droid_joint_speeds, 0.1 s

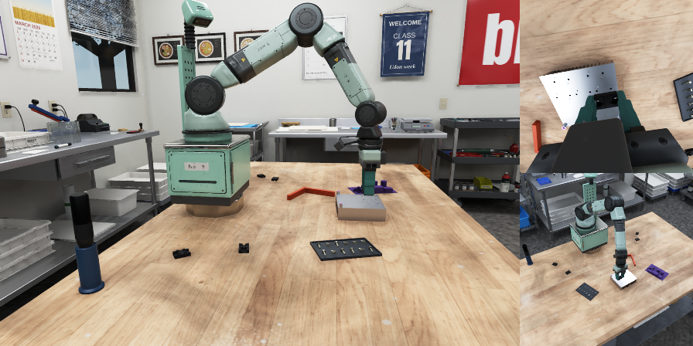R joints -14 52 -19 101 30 32 -27, 496 -26 94, 1 0 -100, 5 -100 0, 38. Camera 391 -1065 372, -21 95 -22, 98 21 -2

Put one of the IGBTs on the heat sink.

[0.03, 0.10, 0.07, 0.00, 0.03, -0.11, -0.02, 0.99]
